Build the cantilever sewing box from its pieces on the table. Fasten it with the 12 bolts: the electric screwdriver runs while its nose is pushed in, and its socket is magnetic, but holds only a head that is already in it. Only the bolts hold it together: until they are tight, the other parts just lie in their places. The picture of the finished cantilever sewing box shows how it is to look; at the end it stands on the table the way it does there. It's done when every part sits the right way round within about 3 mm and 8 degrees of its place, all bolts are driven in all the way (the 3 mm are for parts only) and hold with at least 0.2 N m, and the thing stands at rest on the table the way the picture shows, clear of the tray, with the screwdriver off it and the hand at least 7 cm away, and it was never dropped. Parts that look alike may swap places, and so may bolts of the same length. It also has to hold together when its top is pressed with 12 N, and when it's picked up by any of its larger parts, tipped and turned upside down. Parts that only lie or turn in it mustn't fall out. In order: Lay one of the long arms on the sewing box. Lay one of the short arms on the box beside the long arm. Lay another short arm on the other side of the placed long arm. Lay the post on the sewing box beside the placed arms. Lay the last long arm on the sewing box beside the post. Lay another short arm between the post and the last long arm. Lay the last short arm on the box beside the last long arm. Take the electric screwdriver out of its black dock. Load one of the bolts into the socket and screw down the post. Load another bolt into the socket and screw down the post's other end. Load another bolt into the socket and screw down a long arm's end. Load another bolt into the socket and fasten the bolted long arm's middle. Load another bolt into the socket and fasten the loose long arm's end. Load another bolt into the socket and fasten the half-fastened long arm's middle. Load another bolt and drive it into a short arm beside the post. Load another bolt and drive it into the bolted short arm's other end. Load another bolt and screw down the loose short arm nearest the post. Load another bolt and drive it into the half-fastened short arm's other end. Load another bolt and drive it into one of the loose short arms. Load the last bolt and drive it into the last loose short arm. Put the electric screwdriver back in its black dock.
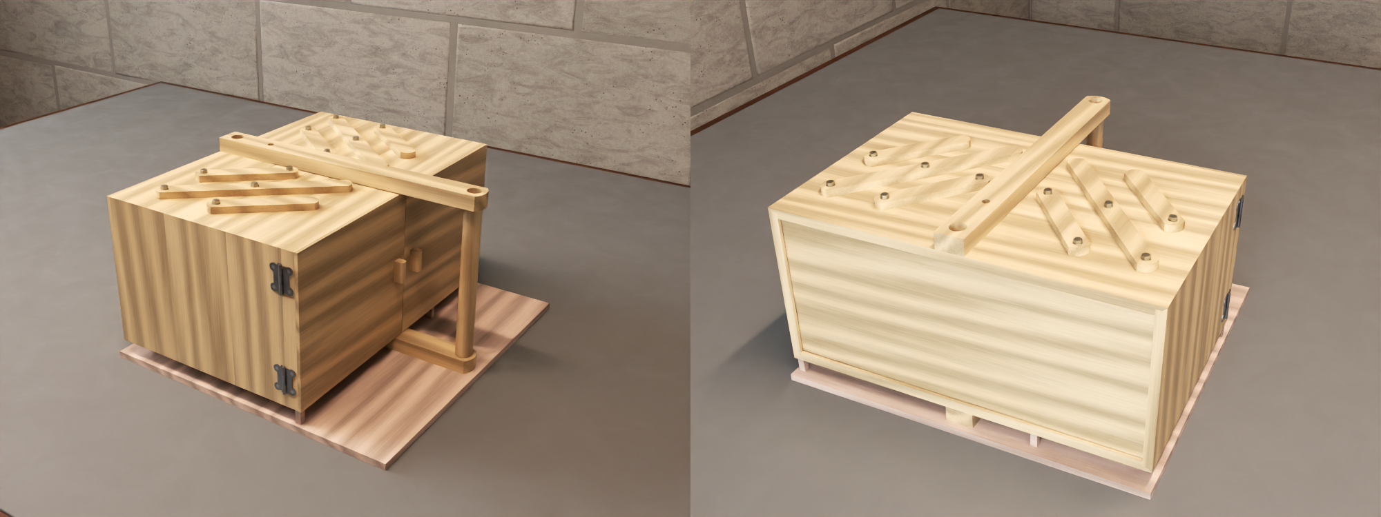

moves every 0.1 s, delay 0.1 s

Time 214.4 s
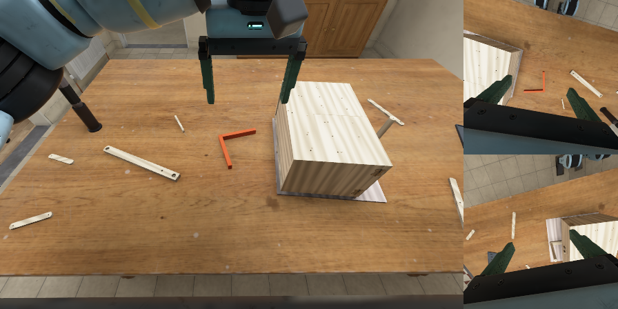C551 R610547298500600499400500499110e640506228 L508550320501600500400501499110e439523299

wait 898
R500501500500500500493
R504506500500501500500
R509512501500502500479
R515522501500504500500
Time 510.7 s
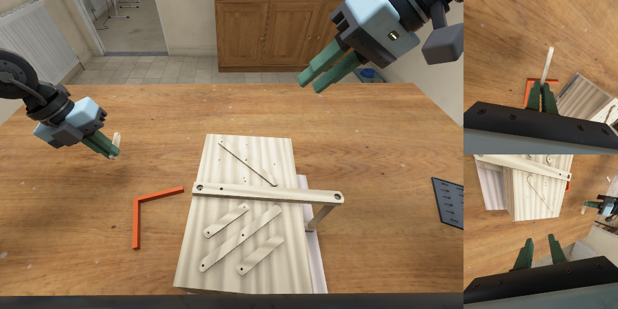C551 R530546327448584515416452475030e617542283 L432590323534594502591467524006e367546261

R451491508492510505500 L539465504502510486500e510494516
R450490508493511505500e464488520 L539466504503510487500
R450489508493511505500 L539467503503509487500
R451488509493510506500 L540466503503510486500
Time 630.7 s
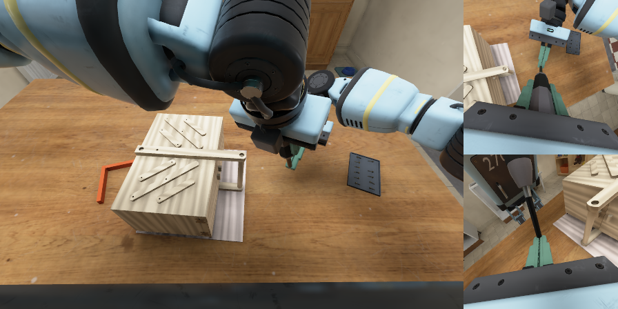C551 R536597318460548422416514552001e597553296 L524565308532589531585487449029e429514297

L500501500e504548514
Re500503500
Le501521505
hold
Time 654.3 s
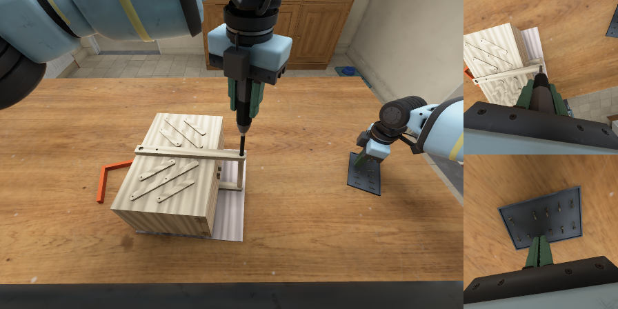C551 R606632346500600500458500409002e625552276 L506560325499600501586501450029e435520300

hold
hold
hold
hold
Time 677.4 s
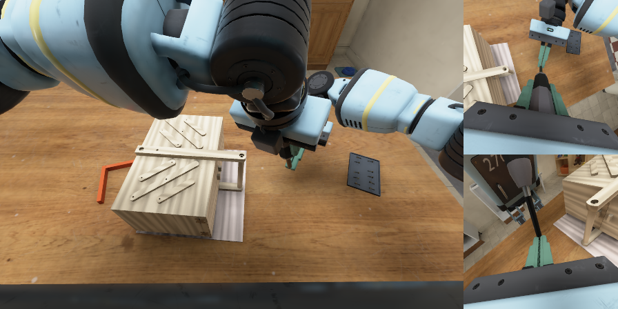C551 R536598318460548422416514552002e597553297 L524565308532590531585487448029e430523300

hold
hold
L501503501
hold
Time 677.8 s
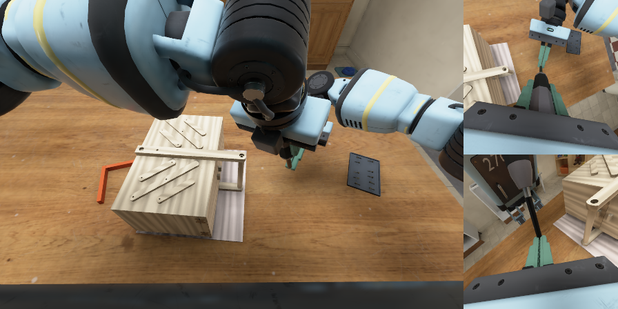C551 R536598318460548422416514552002e597553296 L524566308532590530585487448029e430523300

L501504501
hold
hold
L500504501
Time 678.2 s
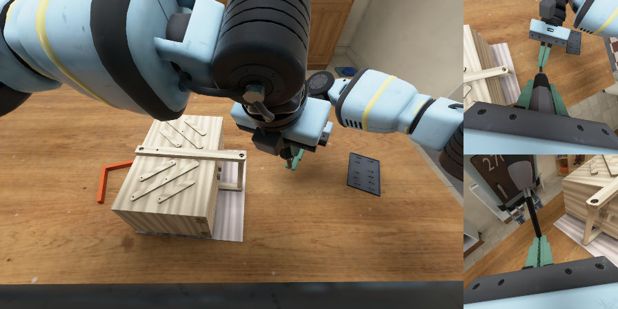C551 R536598318460548422416514552002e597553296 L524566308532590531585487448029e430523300

hold
L500501501
L499498500
hold
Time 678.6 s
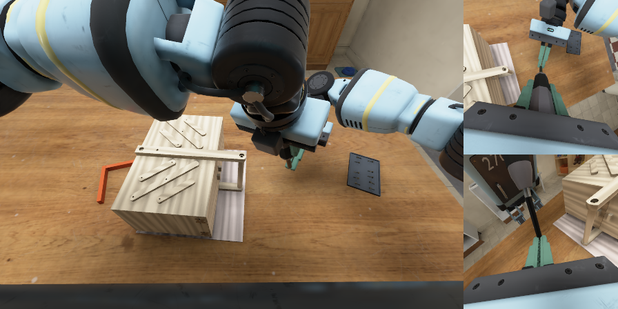C551 R536598318460548422416514552002e597553296 L524566308532590530585487449029e430523300

L499501500
hold
hold
Le507536507
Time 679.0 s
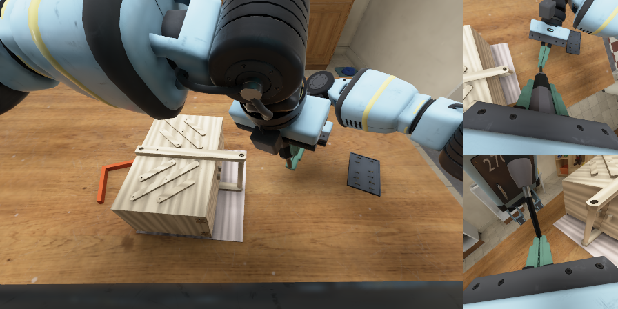C551 R536598318460548422416514552001e597553296 L524565308532589531585487448029e430523300

hold
hold
hold
hold
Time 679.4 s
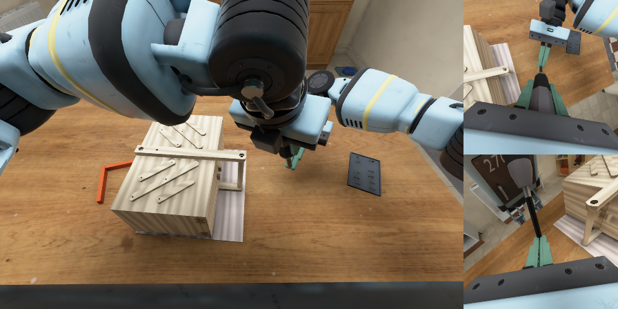C551 R536597318460548422416514552001e597553296 L524565308533589531585487448029e431531302

hold
hold
hold
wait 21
R499499499500500501517
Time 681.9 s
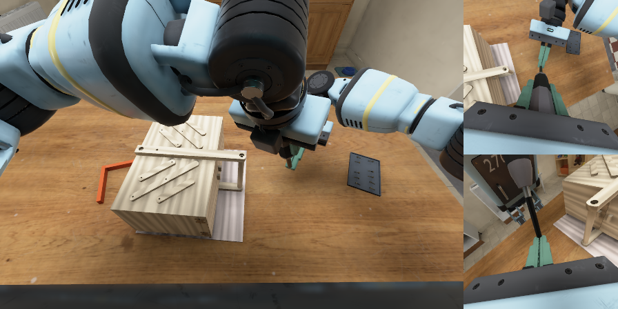C551 R536597318460548422416514552001e597553296 L524565308533589531585487448029e431531302

hold
R499498500
hold
R500500500
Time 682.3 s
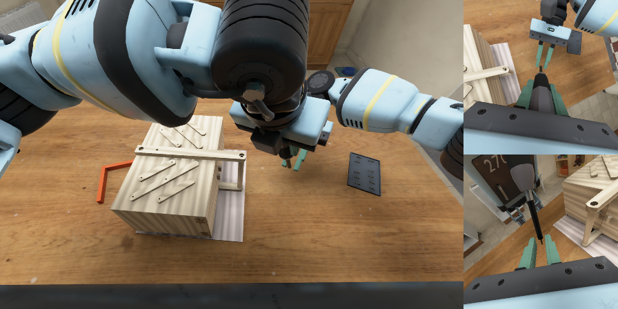C551 R536597318459547422416513552018e597553296 L524566308532590531585487449029e432532302

hold
L500498499
L499496499
R501499501 L498493498
R502497504 L497490497
R504495508 L495487496
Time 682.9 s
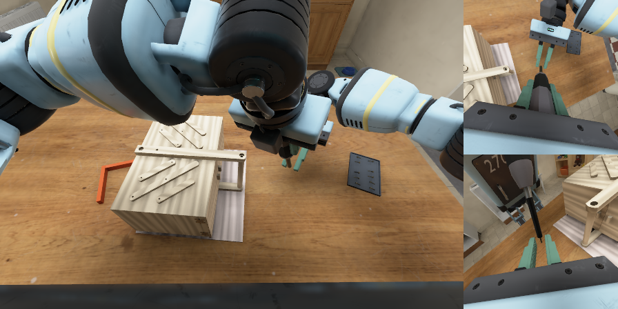C551 R536597318459547422416513552018e597553296 L523564307532590531585487448029e431531302

R506494510 L493484496
R507493512501499500500 L490483497499500500500
R511495511502496500500 L483485501498500501500
R515500508504493501503 L475489505498500503500
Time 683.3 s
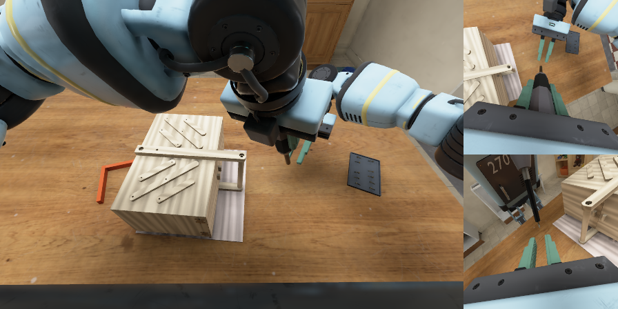C551 R538595321459547422416513552018e595552298 L521559306532590530585487448029e429528301

R519505505507490503500 L465492509497500504500
R522508504509488504495 L458494513495500505500
R524510504510486504500 L455494515494500506500
R524510503510485504500e503494499 L455494516495500506500
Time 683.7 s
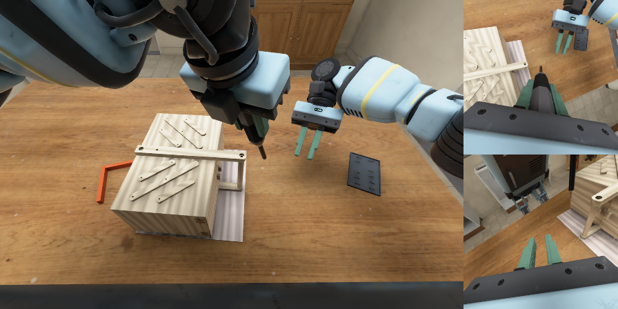C551 R545595325467552422410507543020e593551298 L509555309528592526585489449029e419527299

R524510502511486504500 L454493514495500506500
R525511502511486504500 L453493512495500506500
R525510502510485504500e510492496 L453493513495500506500e472494487
R524509503510485504496 L453494515495500506500e473486484
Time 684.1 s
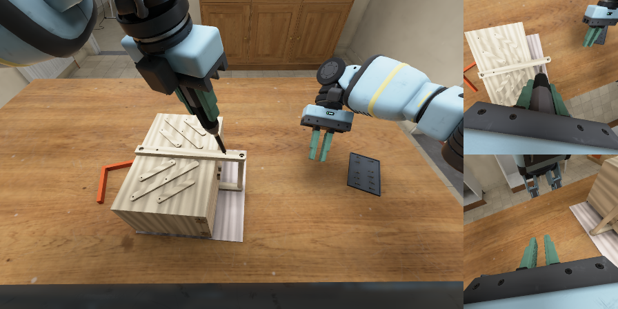C551 R556601326481564426402494520015e596549297 L486552315519597517586493450029e406528295

R524509503511486504500 L453493516495499506500e475485484
R525510503511486504496 L453492516495500506500e478484483
R525511504510485504500 L454493516495500506500e481482483
R524510505510485504500 L454493515495500506500e484483483
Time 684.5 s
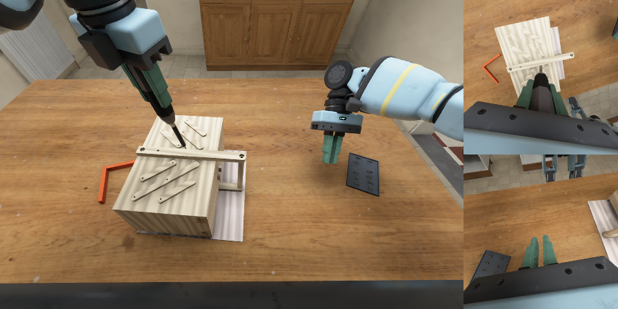C551 R567606328492574433401486497010e601547295 L466551323510599509587496450029e395524289

R524510505510486504500e517497492 L456495513495500506500e487485485
R524509505511486504500 L461497511496500505500e490485487
R524507506511486505500 L473501509498500503500e492487489
R525513503510485504500 L482511506498500503500
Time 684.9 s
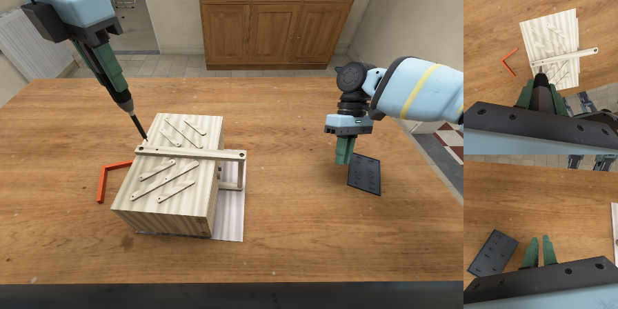C551 R577609330500584445405482473010e608544292 L447548328502600502587499450029e389515281

R524511504510485504500 L492510504
R523509505511486504500 L498507502
R523510505510486504500 L500504500
R523510505510486504500
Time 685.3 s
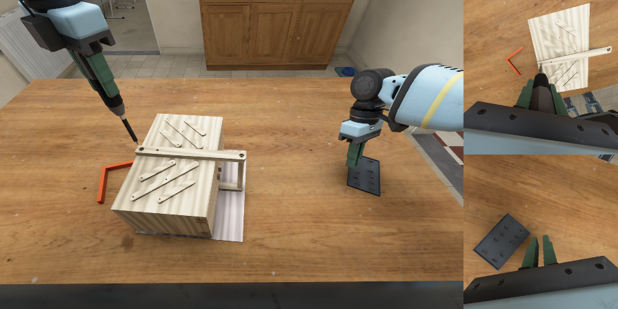C551 R588614332505591459415482451010e616545286 L442552330499600500587501450029e387516280

R522510505510486504500
R522509505511486505500
R522508506511485505500
R523508506511485504500
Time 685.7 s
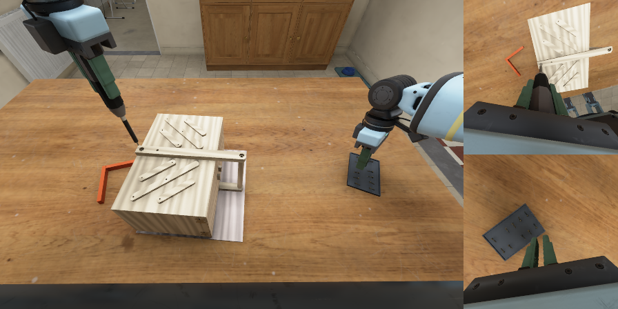C551 R597618334506596474428486432010e624545279 L442553330499600500587501450029e387516280

R522509505510486504500e515499482
R521509504510487504500
R519511504509487504500
R517514503508489503500
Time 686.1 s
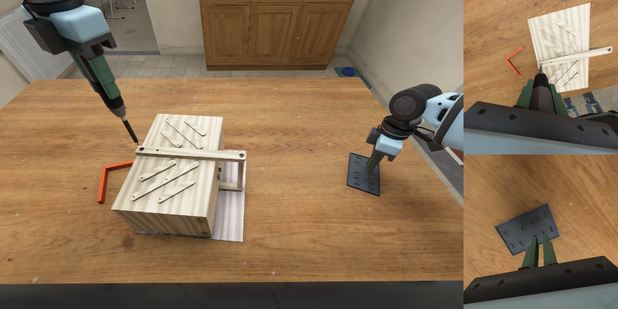C551 R607622336503599490446494416010e630546272 L442553330500600500587501450029e387516280

R512516503506493502500
R506517501503496502500
R502514500502498501500
R500510499
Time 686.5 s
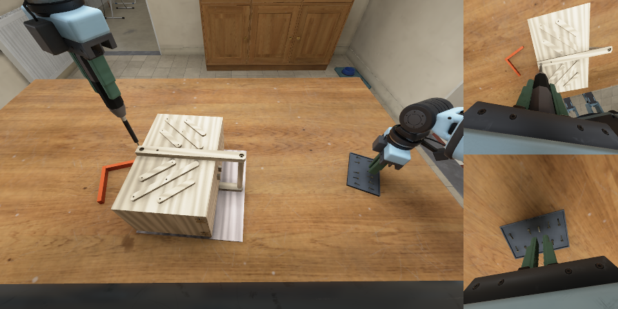C551 R612629338500600499456499410010e633549268 L442553330499600500587501450029e387516280

hold
R500502500
hold
hold
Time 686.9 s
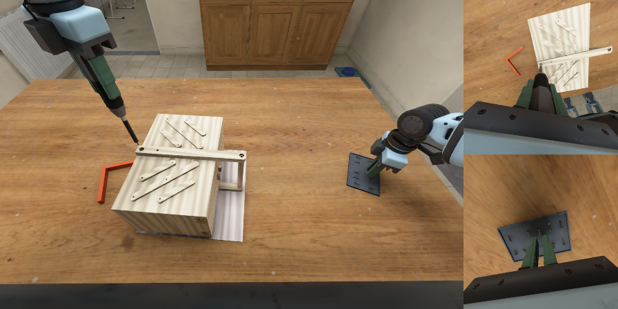C551 R612631337500600500457500410010e633550268 L442553330499600500587501450029e387516280

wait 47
R500502499 L501503500
R501505499499501500500 L501509501
R502507499 L501512501
R502508499500501499500 L501510501
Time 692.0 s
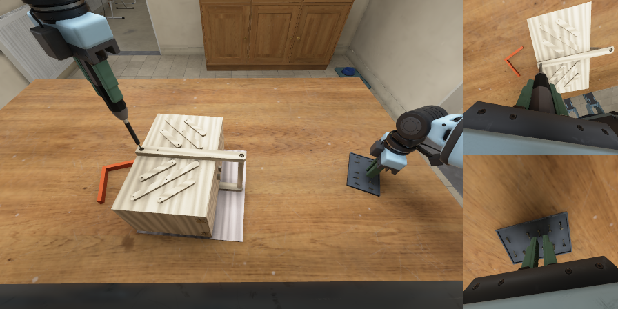C551 R612633337500600499456499410010e632550268 L443555330499600500587501450029e387517281

R502506499500501499500 L500506500
R501503499500501500500
hold
R500500500
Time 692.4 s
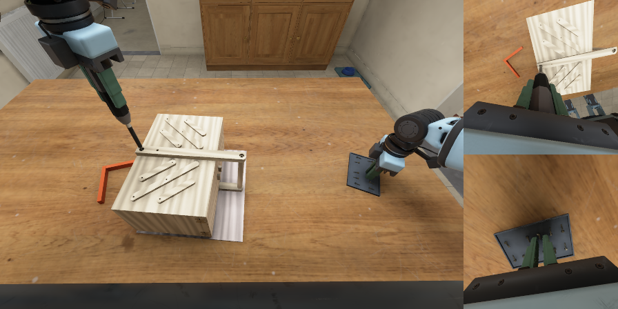C551 R613635337500600499455499411010e632551268 L443558330499600500587501450029e387519281

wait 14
R500500501
hold
R499502501
R499503500
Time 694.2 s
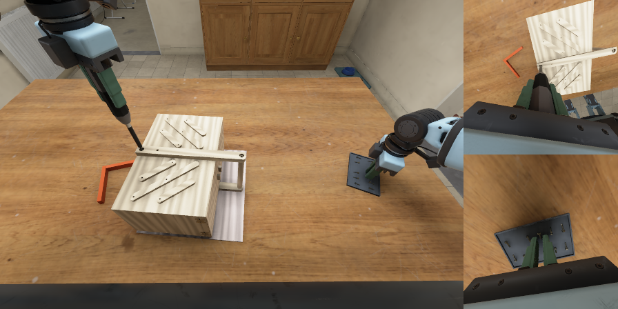C551 R613635337500600499455499411010e632551268 L443558330499600500587501450029e387519281

R500503500
R500503500
R500503500
R500503500
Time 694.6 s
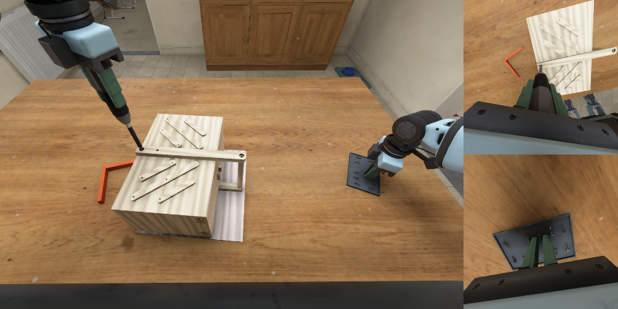C551 R613636337500600499455499411010e632552269 L443558330499600500587501450029e387519281

R500502500
R500500500
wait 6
R500500500500500500490
hold
hold
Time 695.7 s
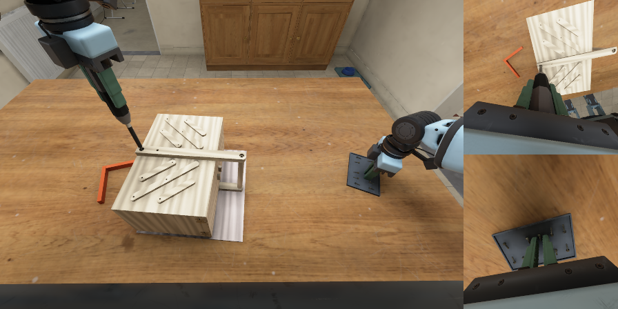C551 R613637337500600499455499411010e632552269 L443558330499600500587501450029e387519281

hold
R500499500
R500498500
R500495500
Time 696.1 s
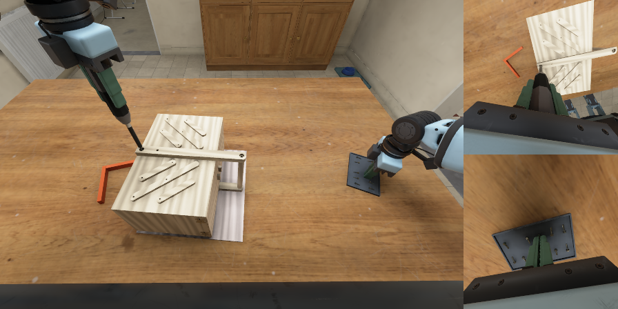C551 R613637337500600499455499411002e631552269 L443558330499600500587501450029e387519281

R500492499
R500492500
R500496500
hold
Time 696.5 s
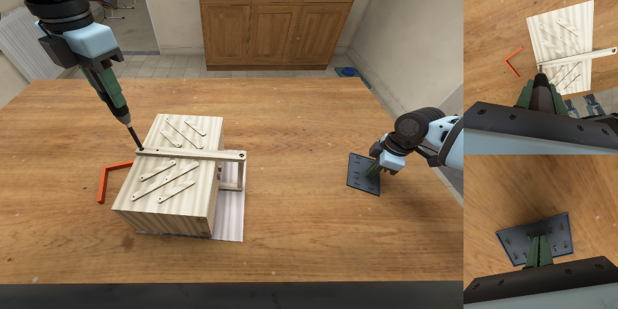C551 R613634337500600499455500411002e632551268 L443558330499600500587501450029e387519281

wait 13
L500500500
L500502500
L500504500
L500505500
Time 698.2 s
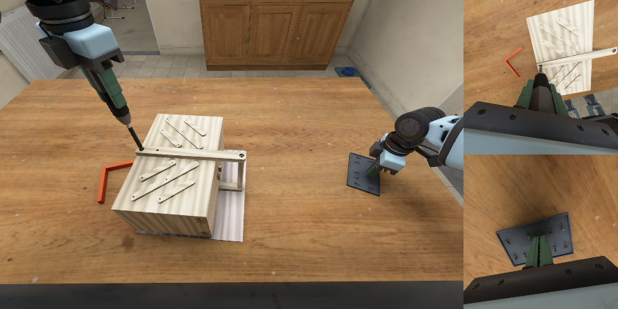C551 R613634337500600499455499411002e632551268 L443558330499600500587501450029e387519281

L500505500
L500503500
L500502499
L500502499
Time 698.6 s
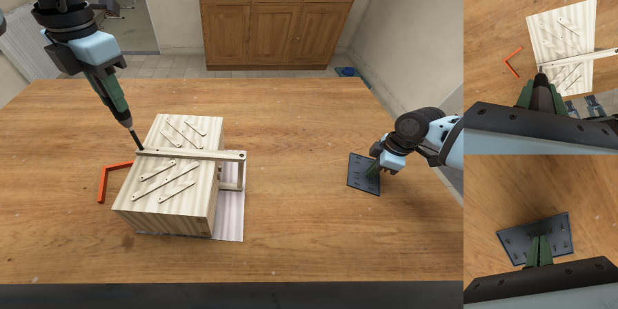C551 R613634337500600499455499411002e632551268 L443561330499600500587501450029e386520281

L500503500
hold
hold
L500502500
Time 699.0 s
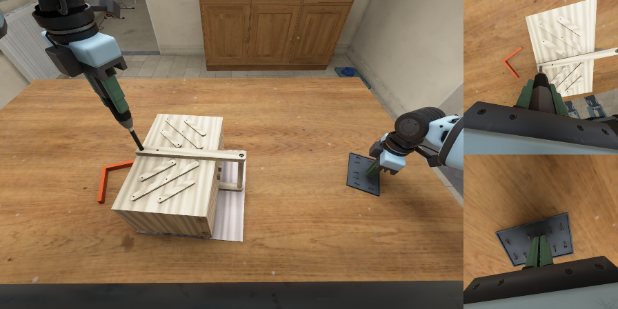C551 R613634337500600499455499411002e632551268 L443561330500600500587501450029e386520281

hold
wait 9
Le502537511
Re500500500
Le501517505
